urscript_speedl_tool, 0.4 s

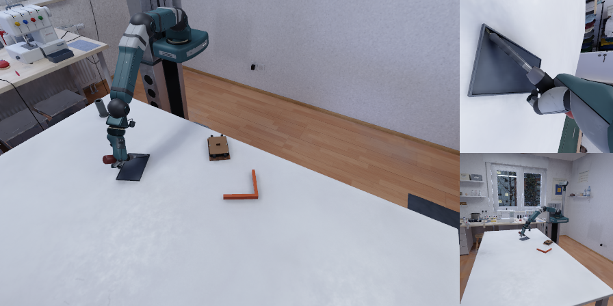R -462 746 654, -59 79 -17, 55 24 -80, 0, tips 35 65 102, 20 40 65, 5 40 64. Base. Camera 780, 1 71 70, 100 -2 0

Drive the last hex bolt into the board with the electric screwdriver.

speedl(in_tool([0.008, -0.041, 0.011, 0.00, 0.08, 0.30]), a=5)
rq_move(255)
set_thumb([0.000, 0.000, 0.000])
set_index([0.000, 0.000, 0.000])
set_middle([0.000, 0.000, 0.000])
set_base([0.000, 0.000, 0.000])
